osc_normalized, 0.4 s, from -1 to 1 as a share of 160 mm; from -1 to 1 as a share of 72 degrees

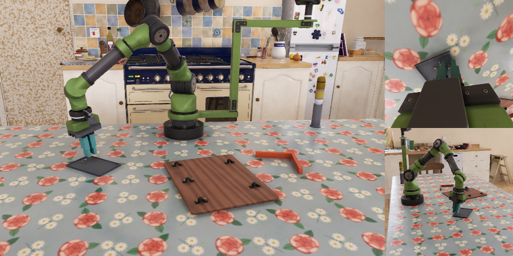R 249 -333 30, -10 10 -99, -71 70 14, 12. Camera 1259 -83 433, -95 9 -31, 9 100 1

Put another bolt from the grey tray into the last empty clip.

[0.031, 0.026, -0.044, 0.000, 0.000, 0.000, 0.74]
